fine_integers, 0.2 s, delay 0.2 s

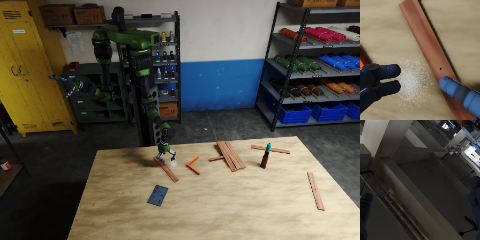R 615 18 1433, 91 29 28, -4 76 -65, 126, tips 0 -75 146, 12 74 147, -12 74 147. L 285 596 835, 6 36 -93, 61 -75 -25, 46, tips 0 32 130, 12 -31 130, -12 -31 131. Base. Camera 1146 1342 2000, -66 -49 -57, -58 81 -1
61474,1818,143265,-6495,11163,-3730,12610,0,-7494,14555,1151,7371,14671,-1151,7371,14671,28495,59572,83485,-26609,-8914,-2533,4572,0,3181,12952,1151,-3104,13029,-1152,-3098,13089,0,0,0

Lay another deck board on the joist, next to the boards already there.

61469,1836,143258,-6494,11165,-3729,12610,0,-7483,14560,1151,7361,14675,-1152,7361,14675,29408,61439,84032,-26164,-3053,-2504,4585,0,3176,12959,1151,-3158,13023,-1152,-3074,13085,6,-6,-2
